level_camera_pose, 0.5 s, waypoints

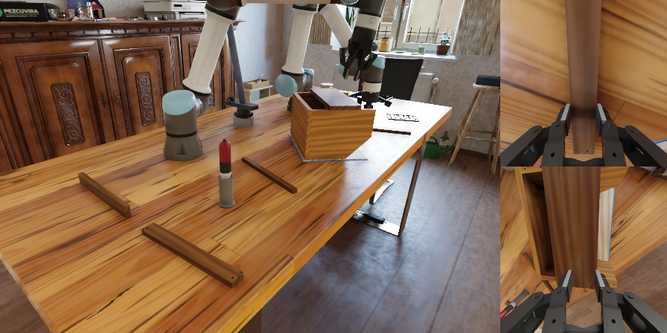R 365 188 1178, -17 98 -1, 98 17 6, 33. L 543 456 1442, 0 100 0, -32 0 -95, 36. Camera 489, 0 43 90, 100 -1 0
R591547544483598499598517506033 L636614611500600500468500405036

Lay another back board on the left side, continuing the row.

R555547514486599499590512458033 L638586597497600500508500400026
